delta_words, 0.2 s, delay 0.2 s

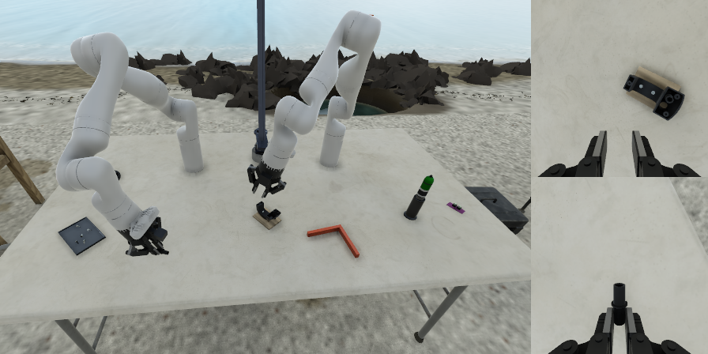R -315 649 473, 21 97 11, -33 18 -93, 11. L -4 570 648, -28 95 17, 89 32 -33, 26. Camera 741, 1 62 78, 100 -2 0

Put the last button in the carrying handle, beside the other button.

R right 49 up 28 away 79 tipaway 9 ccw 4 tipright 17 close 11 L left 55 up 37 near 13 tipaway 20 ccw 22 tipleft 10
